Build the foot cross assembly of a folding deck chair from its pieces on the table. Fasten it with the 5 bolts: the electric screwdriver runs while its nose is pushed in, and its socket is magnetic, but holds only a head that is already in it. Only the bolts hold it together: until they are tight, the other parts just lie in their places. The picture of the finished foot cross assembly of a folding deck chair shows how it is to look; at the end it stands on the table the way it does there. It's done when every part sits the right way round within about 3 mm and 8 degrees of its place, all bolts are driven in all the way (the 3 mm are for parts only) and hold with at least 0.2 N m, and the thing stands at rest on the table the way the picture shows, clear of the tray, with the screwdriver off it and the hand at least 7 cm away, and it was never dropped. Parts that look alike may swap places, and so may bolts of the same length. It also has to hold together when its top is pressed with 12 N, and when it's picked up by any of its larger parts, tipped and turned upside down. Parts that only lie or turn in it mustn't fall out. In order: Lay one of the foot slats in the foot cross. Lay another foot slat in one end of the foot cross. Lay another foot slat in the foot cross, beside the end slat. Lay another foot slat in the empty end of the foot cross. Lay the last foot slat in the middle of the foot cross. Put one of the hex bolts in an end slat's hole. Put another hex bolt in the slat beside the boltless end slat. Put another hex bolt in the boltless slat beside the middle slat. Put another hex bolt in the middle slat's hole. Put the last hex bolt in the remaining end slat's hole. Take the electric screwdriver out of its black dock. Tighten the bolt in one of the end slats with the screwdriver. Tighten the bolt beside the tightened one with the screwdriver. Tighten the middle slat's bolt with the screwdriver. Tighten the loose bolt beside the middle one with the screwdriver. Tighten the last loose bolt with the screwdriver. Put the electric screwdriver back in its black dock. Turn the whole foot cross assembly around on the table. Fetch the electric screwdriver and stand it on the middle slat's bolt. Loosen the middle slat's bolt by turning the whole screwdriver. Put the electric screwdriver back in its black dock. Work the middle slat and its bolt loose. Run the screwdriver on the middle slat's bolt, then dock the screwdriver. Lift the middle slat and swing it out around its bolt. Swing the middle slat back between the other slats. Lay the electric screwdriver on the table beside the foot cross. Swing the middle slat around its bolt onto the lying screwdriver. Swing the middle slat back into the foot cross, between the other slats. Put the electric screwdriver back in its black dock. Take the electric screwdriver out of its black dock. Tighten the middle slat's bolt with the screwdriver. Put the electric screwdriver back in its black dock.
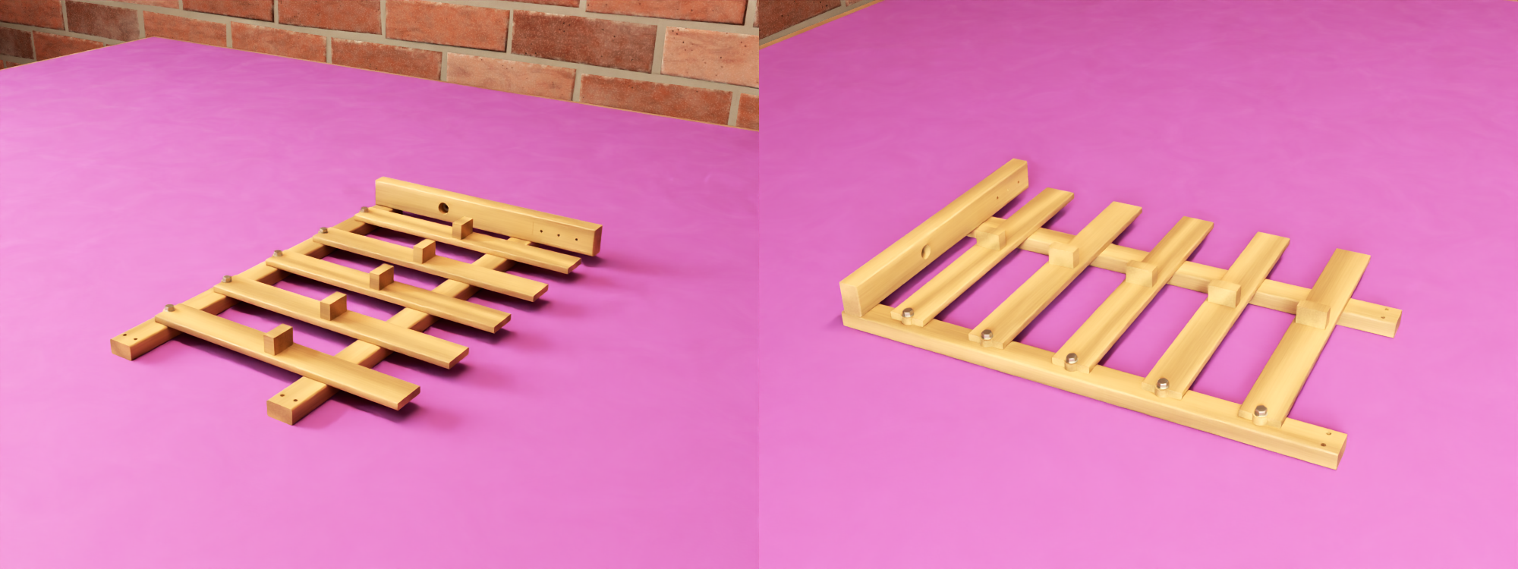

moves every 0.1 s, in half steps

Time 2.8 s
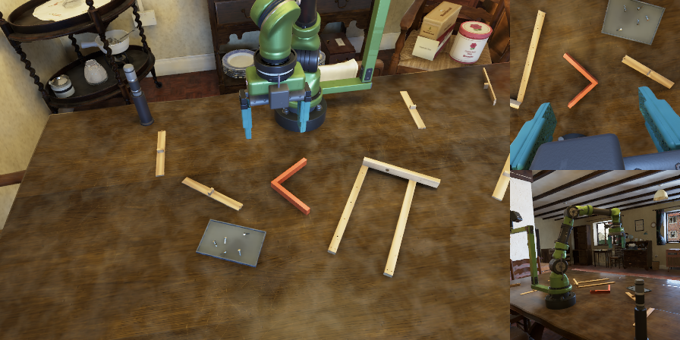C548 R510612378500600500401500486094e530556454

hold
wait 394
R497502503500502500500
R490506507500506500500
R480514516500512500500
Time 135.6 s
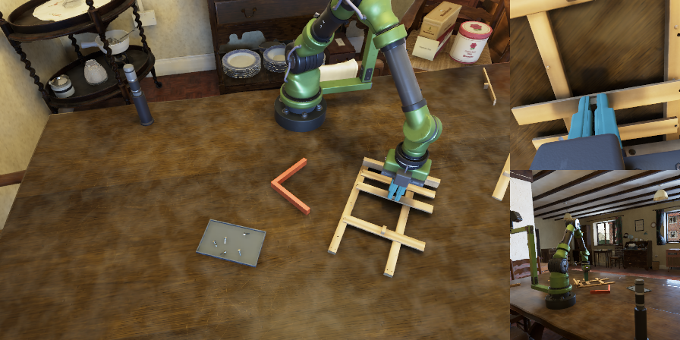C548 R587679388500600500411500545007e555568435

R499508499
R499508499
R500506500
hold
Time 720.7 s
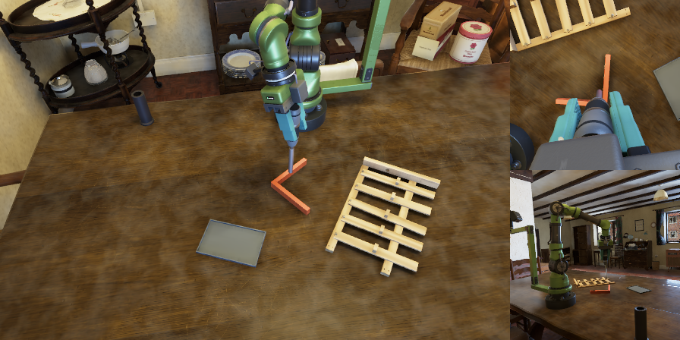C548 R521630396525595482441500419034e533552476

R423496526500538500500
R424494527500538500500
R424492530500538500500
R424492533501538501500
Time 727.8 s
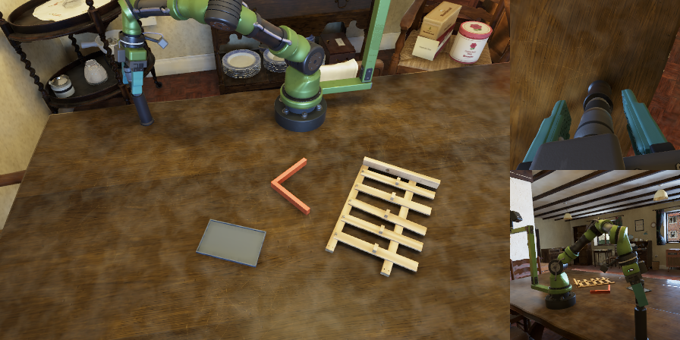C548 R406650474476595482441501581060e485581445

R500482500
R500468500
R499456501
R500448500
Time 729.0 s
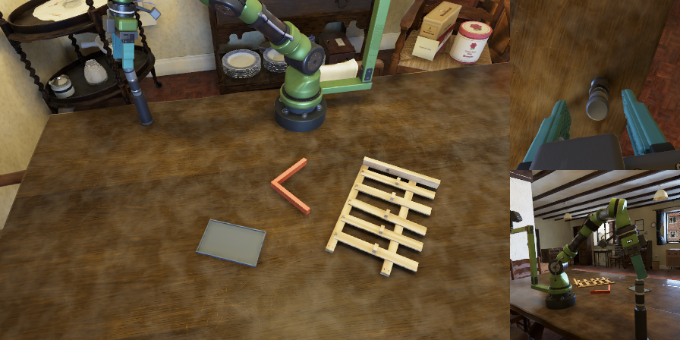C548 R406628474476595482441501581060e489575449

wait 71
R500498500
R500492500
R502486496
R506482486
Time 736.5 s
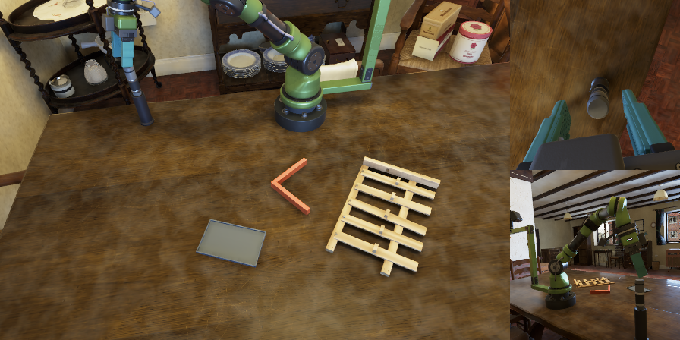C548 R406627474476595482441501581060e489574449

R514482471
R521488455e531492471
R525496441
R528504427500500500500
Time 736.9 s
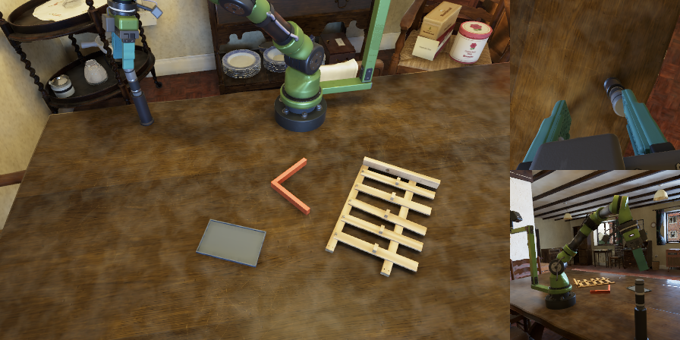C548 R410624465476595482441500581060e495572444

R531508419
R533510415e548502455
R534510413
R536508415
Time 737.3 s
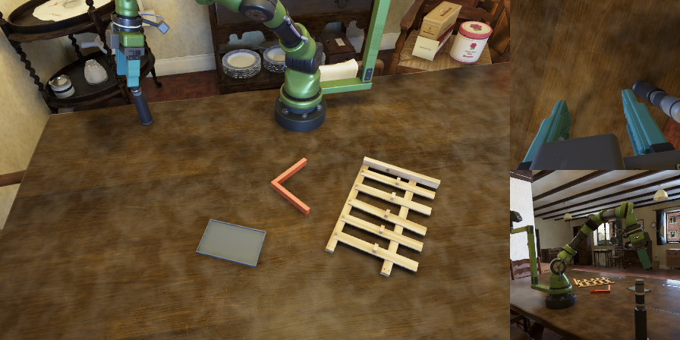C548 R417626446475595482441500581060e506572435

R533506420e544508465
R528510433
R523512448
R515514467
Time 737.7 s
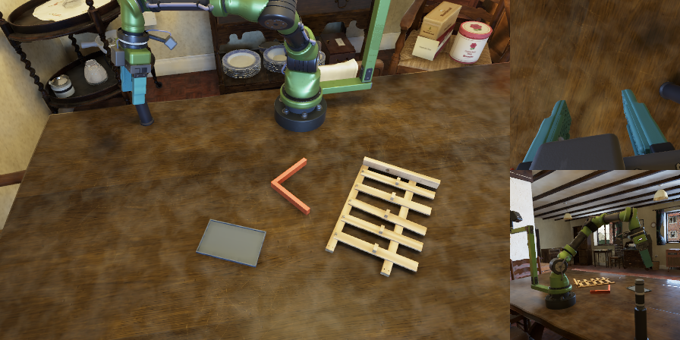C548 R423628431475595482441500581060e514574428

R509512481
hold
hold
hold
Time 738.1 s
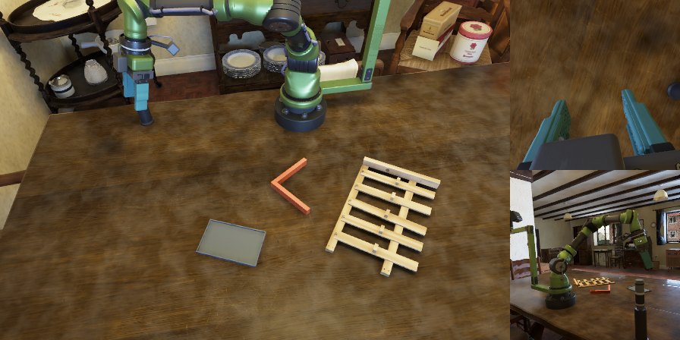C548 R425630429476595482441500581060e516574427

R500500500
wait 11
R501502499500502500500
R504504496499504499500
R506508492499506496500
R510512488499508493500e503498500
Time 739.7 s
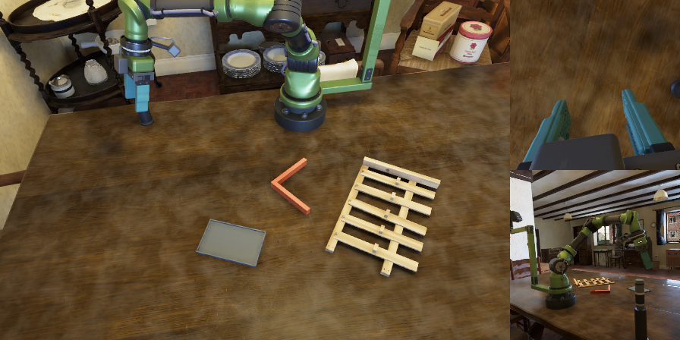C548 R425630428477596482443502582060e516575427

R516516482497510491500e506494503
R521520478499512490500e508494503
R525524474498514489500e508494503
R529528470498518486500e510494502
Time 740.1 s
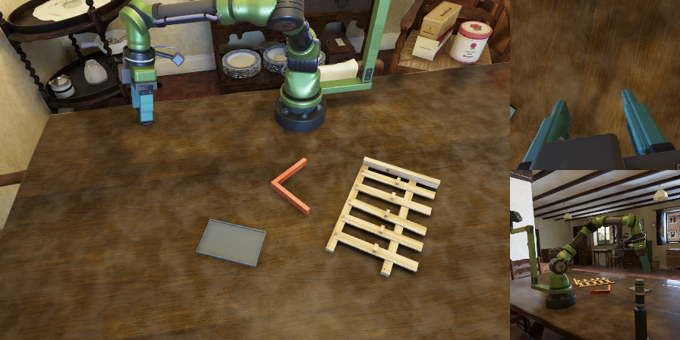C548 R430635423482597482452507587060e517574427

R535530467499520484500e511494503
R541532465499522484500e513492505
R545534461501524483500e513492505
R551534458503524483500e513492505
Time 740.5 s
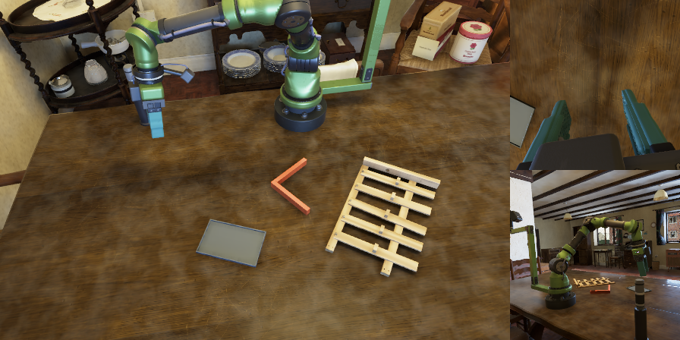C548 R439642415491598485468512594060e520572428

R555534457503526483500e515492505
R562534456503526483500e517492506
R568534456506528483500e515490508
R572534454508528485500e517490509
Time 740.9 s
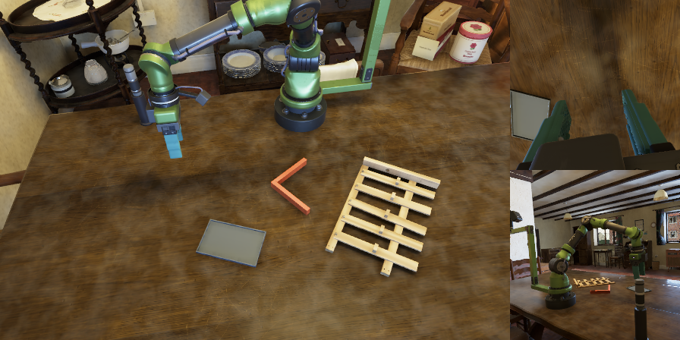C548 R452650405501599489490511599060e524570429

R577532456509528486500e518490508
R582528456512528489500e519490509
R586526458513528491500e519488512
R589524461512528492500e518490511
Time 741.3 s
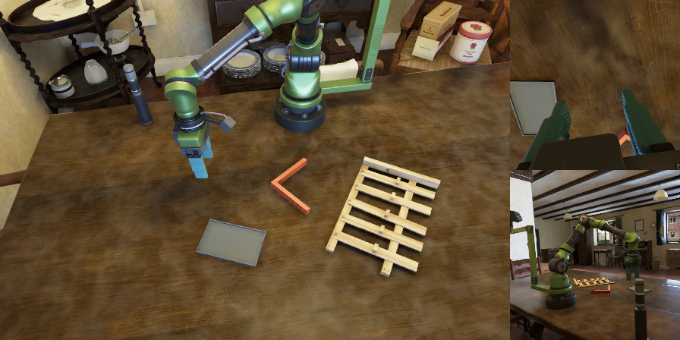C548 R471657395508600497512502599060e528568432

R590522465512528495500e519490512
R593518468513528496500e518490513
R594516469511526498500e516490515
R596514474508526500500e518490516
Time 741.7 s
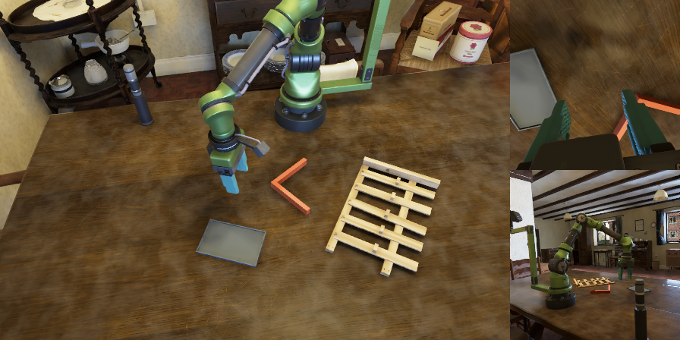C548 R491661388511599504532493595060e532566434

R596510479508524503500e519488518
R594506483508524503500e518490516
R593504485507522504500e516490515
R591504489504520504500e515490516
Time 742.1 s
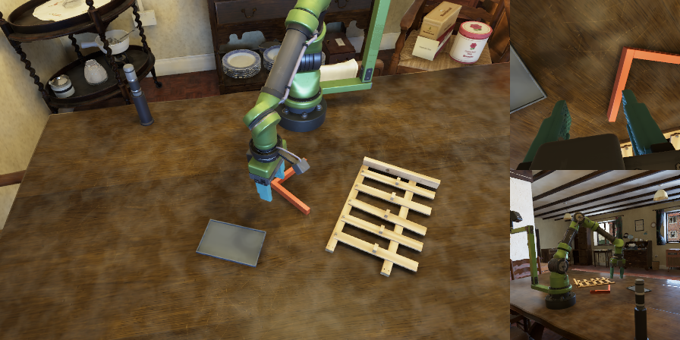C548 R512663384509599508548489587060e537563438

R588502492501520507500e514490517
R585500495501520507500e514490517
R581498499500518506500e512492516
R575496501498516504500
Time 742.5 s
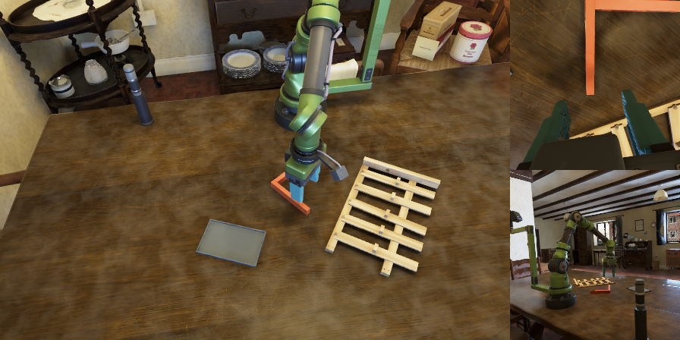C548 R529663383505600508559491580060e540561442

R572494504497516506500e509492516
R568496505496516504500
R561496506497514503500e507494513
R556494508497510503500
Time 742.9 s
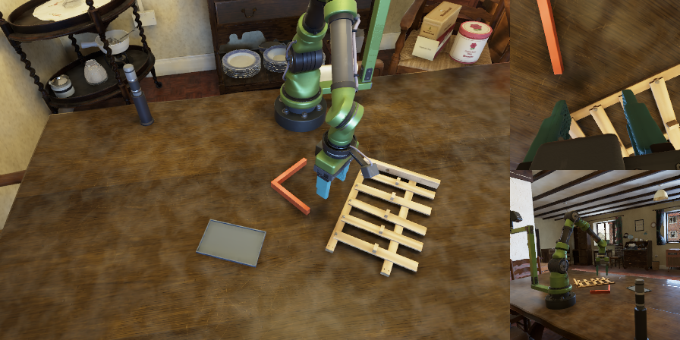C548 R546662384502600505569495572060e542560445

R548494507496510501500e504496513
R542496507496510501500
R534496507496508501500
R531496507497506500500e500498506
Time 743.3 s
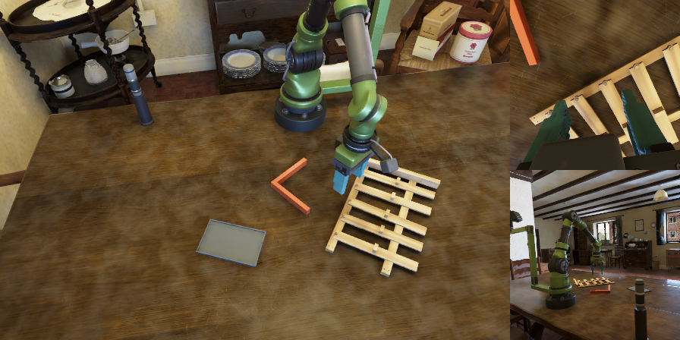C548 R556661386500600501574499567060e544559448

R524498505499504501500
R514498503499502501500
R508498503
R503500500
